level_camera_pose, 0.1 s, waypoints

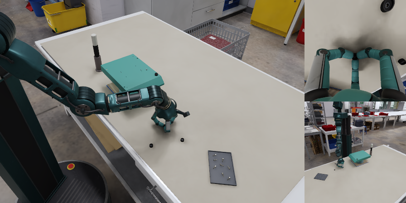R 64 816 729, -1 100 0, -78 -1 -62, 11, tips 0 -14 135, 12 7 135, -12 7 135. Base. Camera 813, 0 67 74, 100 -1 0
R516704432499600500422499438011t500500500i500500500m500500500 B500500500

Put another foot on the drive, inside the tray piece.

R516704432499600500422499438000t500505497i494495495m506495495
